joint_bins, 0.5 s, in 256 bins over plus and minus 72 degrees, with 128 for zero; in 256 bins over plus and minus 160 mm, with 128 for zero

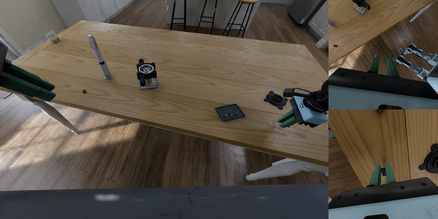R joints 90 81 -68 100 -94 80 -53, 450 -494 803, 2 5 -100, 95 -30 1, 14. L joints 120 72 -58 128 -70 89 1, 404 256 1049, 21 -37 -91, -87 -50 0, 20. Torso joints 355. Base. Head -1 54. Camera 204 -1 1246, 59 -1 -81, -2 -100 0

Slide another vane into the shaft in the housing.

128 128 128 128 128 128 128 21 128 128 128 128 128 128 128 47 128 189 133 136 128 128
